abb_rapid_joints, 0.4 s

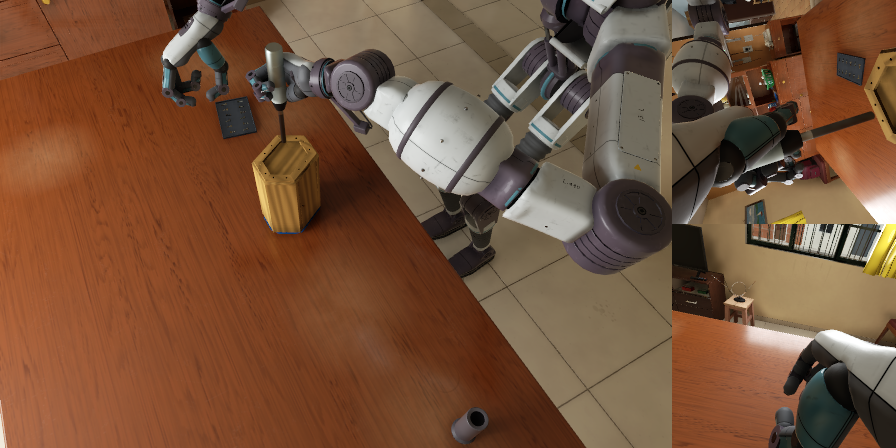R joints 118 42 -81 99 64 -67 77, 848 -80 317, 3 36 -93, 99 -15 -2, 9, tips 25 37 133, 26 79 135, 9 55 92. L joints 108 50 -73 115 -111 31 122, 789 18 375, 89 -24 -39, 27 96 3, 0, tips 83 -118 98, 31 -53 99, 8 -45 84. Torso joints 416. Base. Camera 962 710 1008, -26 -49 -83, -89 46 1
T_ROB_R: MoveAbsJ [117.8,42.3,-81.0,99.3,63.6,-67.2,76.6], vmax, fine, tool0;
T_ROB_R: g_MoveTo 8.8;
T_ROB_R: Set_thumb [24.5,37.4,132.9];
T_ROB_R: Set_index [26.3,78.6,135.3];
T_ROB_R: Set_middle [8.9,54.5,92.5];
T_ROB_L: MoveAbsJ [108.4,49.7,-73.4,115.0,-111.2,31.4,121.8], vmax, fine, tool0;
T_ROB_L: g_MoveTo 0.0;
T_ROB_L: Set_thumb [83.0,-118.2,97.6];
T_ROB_L: Set_index [31.0,-53.1,99.1];
T_ROB_L: Set_middle [7.7,-45.4,84.1];
Set_torso [416.0];
Set_base [0.0,0.0,0.0];

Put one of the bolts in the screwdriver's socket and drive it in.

T_ROB_R: MoveAbsJ [116.6,46.9,-80.2,101.4,65.3,-64.2,68.7], vmax, fine, tool0;
T_ROB_R: g_MoveTo 0.0;
T_ROB_R: Set_thumb [23.7,43.1,133.0];
T_ROB_R: Set_index [27.3,71.6,135.3];
T_ROB_R: Set_middle [8.9,54.5,92.6];
T_ROB_L: MoveAbsJ [108.6,49.6,-73.5,115.0,-110.8,31.7,121.9], vmax, fine, tool0;
T_ROB_L: Set_thumb [82.7,-118.0,98.3];
T_ROB_L: Set_index [31.1,-52.8,93.6];
T_ROB_L: Set_middle [7.5,-48.7,77.6];
Set_base [-0.1,0.1,0.0];
